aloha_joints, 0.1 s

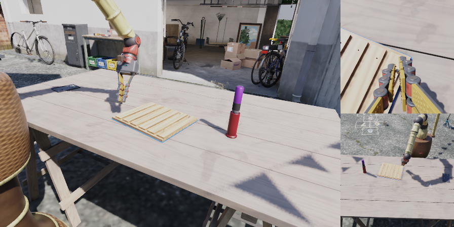R joints 23 41 30 71 -19 64 -25, 510 -288 94, -48 -11 -87, -25 97 2, 6. Torso joints 265. Base. Camera -214 -897 437, 82 40 -41, 45 -89 4
[0.401, 0.716, 0.520, 1.241, -0.325, 1.111, -0.445, 0.05, 0.265, 0.000, 0.000, 0.000]

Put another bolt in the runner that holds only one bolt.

[0.483, 0.803, 0.475, 1.154, -0.342, 1.212, -0.427, 0.00, 0.265, 0.000, 0.000, 0.000]
